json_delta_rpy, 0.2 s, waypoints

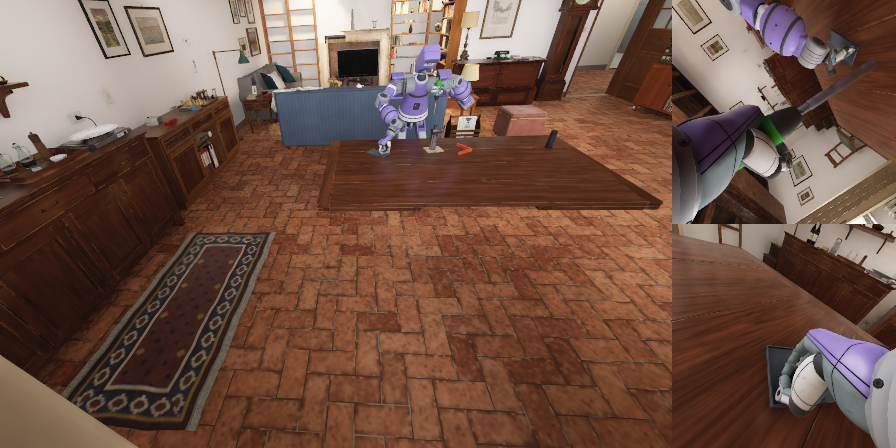R 711 -312 759, 18 7 -98, 39 -92 1, 0, tips 18 41 106, 19 54 107, 6 45 63, -10 43 56. L 696 -5 1151, 96 -26 -10, 27 96 7, 0, tips 14 -39 123, 18 -47 124, 6 -40 76, -10 -38 73. Base. Camera 2652 -482 1571, -80 -9 -59, -7 100 -5

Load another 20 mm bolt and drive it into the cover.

{"right": {"position": {"x": -1.1, "y": -5.8, "z": -1.9}, "rotation": {"roll": 0.0, "pitch": 0.0, "yaw": -0.6}, "thumb": {"thumb_x": -0.3, "thumb_y": 2.8, "thumb_z": -1.7}, "index": {"index_x": 0.0, "index_y": -2.1, "index_z": -0.9}, "middle": {"middle_x": 0.0, "middle_y": 0.1, "middle_z": 0.0}, "ring": {"ring_x": 0.0, "ring_y": -0.7, "ring_z": 0.7}}, "left": {"position": {"x": -0.1, "y": -0.6, "z": 0.6}, "rotation": {"roll": 0.1, "pitch": 0.3, "yaw": 0.0}, "thumb": {"thumb_x": 8.7, "thumb_y": -26.0, "thumb_z": -12.0}, "index": {"index_x": 5.0, "index_y": 24.1, "index_z": -13.0}, "middle": {"middle_x": 0.3, "middle_y": -1.5, "middle_z": -4.0}, "ring": {"ring_x": -0.1, "ring_y": -2.2, "ring_z": -7.3}}, "base": {"forward": 0.0, "left": 0.1, "turn_left": 0.0}}
